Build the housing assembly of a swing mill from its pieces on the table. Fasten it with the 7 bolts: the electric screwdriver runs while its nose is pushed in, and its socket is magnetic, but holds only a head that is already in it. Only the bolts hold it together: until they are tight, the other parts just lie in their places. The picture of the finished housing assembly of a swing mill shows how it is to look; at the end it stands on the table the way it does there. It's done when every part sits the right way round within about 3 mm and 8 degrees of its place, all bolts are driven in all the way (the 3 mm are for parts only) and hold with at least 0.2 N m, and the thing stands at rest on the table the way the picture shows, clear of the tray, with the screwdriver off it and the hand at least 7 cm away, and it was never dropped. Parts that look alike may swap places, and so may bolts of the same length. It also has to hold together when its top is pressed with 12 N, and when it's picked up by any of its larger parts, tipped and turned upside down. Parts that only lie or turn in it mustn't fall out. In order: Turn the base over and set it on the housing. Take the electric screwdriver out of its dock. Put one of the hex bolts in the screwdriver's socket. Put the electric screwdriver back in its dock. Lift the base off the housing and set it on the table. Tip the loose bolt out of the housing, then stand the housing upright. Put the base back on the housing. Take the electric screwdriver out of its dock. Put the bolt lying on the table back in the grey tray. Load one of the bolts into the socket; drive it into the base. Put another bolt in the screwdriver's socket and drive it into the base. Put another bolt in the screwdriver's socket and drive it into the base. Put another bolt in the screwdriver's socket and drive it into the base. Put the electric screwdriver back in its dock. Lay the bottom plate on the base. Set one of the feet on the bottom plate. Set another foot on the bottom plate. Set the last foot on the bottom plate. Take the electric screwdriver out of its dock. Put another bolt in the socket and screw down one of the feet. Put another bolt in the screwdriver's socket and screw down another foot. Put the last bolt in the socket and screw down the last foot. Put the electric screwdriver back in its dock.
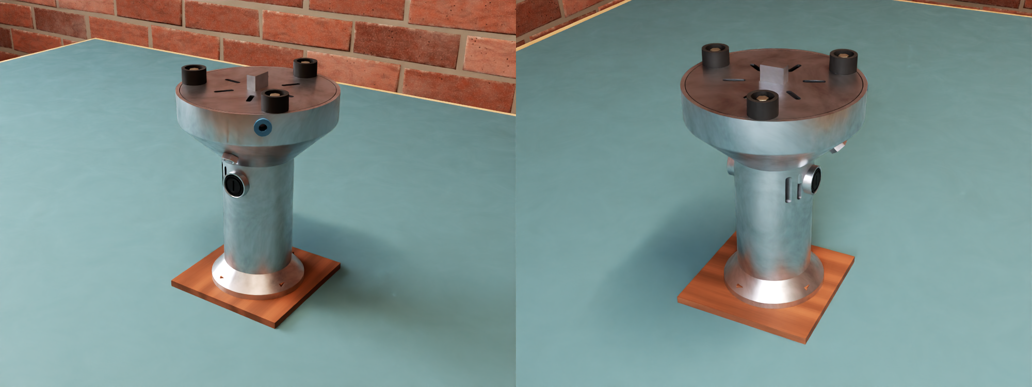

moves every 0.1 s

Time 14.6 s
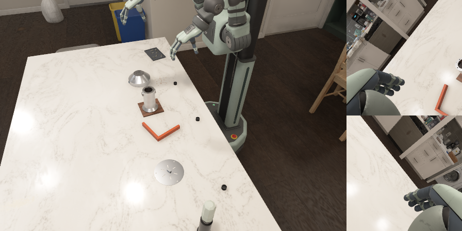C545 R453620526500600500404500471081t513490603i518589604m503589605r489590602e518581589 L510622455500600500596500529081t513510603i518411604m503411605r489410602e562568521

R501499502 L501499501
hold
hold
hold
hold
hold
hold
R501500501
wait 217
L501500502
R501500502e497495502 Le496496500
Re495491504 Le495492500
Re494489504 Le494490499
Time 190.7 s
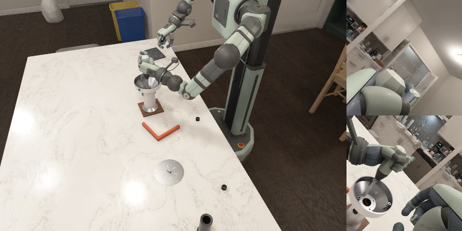C545 R489645507491597477415481452006t514526590i515553592m506537562r491534555e509556578 L465639484466477591591518538000t532449587i517469565m505473562r493476558e548615439

hold
hold
hold
hold
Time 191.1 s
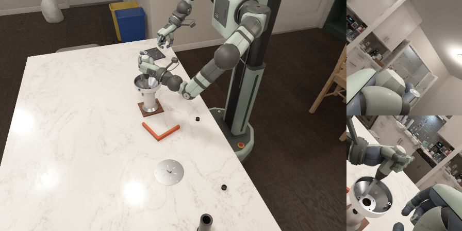C545 R489645507491597477415481452006t514526590i515553592m506537562r491534555e509556578 L465639484466477591591518538000t532449587i517469565m505473562r493476558e548615439

hold
hold
hold
hold
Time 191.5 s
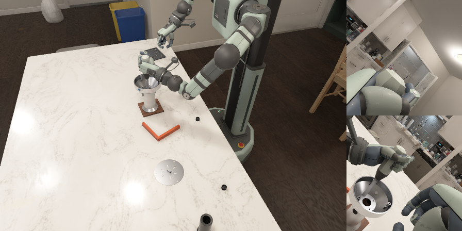C545 R489645507491597477415481452006t514526590i515553592m506537562r491534555e509556578 L465639484466477591591518538000t532449587i517469565m505473562r493476558e548615439

hold
Lt497489494
hold
Lm500491483r499488482
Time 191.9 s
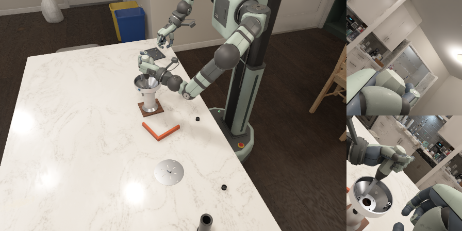C545 R489645507491597477415481452006t514526590i515553592m506537562r491534555e509556578 L465639484466477591591518538000t532449587i517469565m505473562r493476558e548615439

Lt496489494
hold
hold
hold
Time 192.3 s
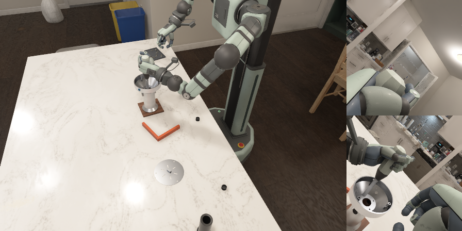C545 R489645507491597477415481452006t514526590i515553592m506537562r491534555e509556578 L465639484466477591591518538000t531449588i517469565m505473562r493476558e548615439

hold
hold
hold
hold
